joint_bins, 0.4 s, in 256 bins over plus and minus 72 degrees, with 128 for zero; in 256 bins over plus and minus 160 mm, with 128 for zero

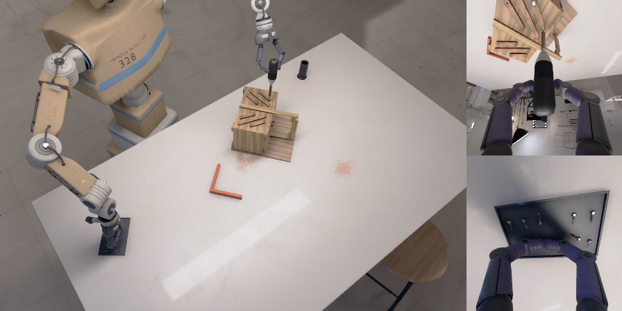R joints 76 63 -107 71 -57 -2 -12, 362 -554 765, 4 -9 -100, -37 92 -9, 0, tips 0 -7 130, 0 6 130. L joints 119 38 -107 87 -54 11 21, 567 216 1099, 49 -35 -80, 58 82 -1, 28, tips 0 22 145, 0 -23 146. Torso joints 506. Base. Camera 996 -780 2135, -28 47 -84, 85 52 0

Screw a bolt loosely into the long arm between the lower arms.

126 123 127 107 125 150 116 0 128 129 127 128 124 126 128 128 128 128 128 128 128 26 128 128 128 128 128 128 128 128 128 128
